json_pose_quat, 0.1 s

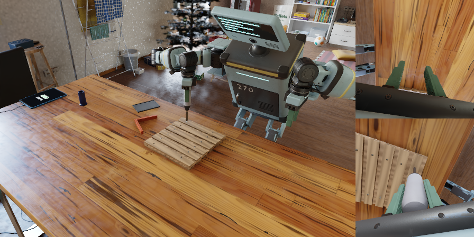R 375 -251 172, 0 0 -100, -88 -48 0, 37. L 432 279 267, -1 0 -100, 100 -4 -1, 41. Base. Camera 1400 457 818, -68 -51 -53, -60 80 1
{"right": {"position": [0.375, -0.251, 0.172], "rotation": [0.001, -0.860, 0.511, 0.002], "gripper": 0.037}, "left": {"position": [0.432, 0.279, 0.267], "rotation": [0.000, -0.721, -0.693, 0.004], "gripper": 0.041}, "base": [0.000, 0.000, 0.000]}

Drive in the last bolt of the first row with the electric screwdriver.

{"right": {"position": [0.375, -0.251, 0.168], "rotation": [0.002, -0.860, 0.510, 0.004], "gripper": 0.027}, "left": {"rotation": [0.000, -0.720, -0.694, 0.003]}}
